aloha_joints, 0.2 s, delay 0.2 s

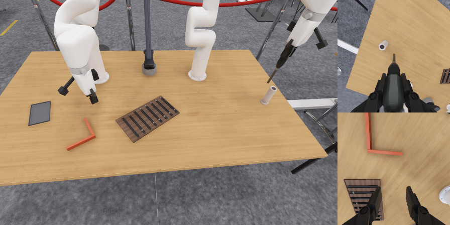R joints 143 28 -136 147 23 57 46, 399 -280 929, 0 0 -100, -83 -56 0, 50. L joints 5 -16 -43 107 -11 85 -7, 349 631 1114, -2 0 -100, 49 -87 -1, 30. Camera 1005 -18 1514, -63 11 -77, 11 99 6
[0.085, -0.275, -0.757, 1.874, -0.194, 1.488, -0.123, 0.33, 2.493, 0.486, -2.382, 2.557, 0.395, 0.993, 0.801, 0.57]

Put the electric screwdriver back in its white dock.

[0.056, -0.102, -0.913, 1.813, -0.093, 1.398, -0.327, 0.00, 2.492, 0.484, -2.381, 2.556, 0.394, 0.993, 0.802, 0.57]
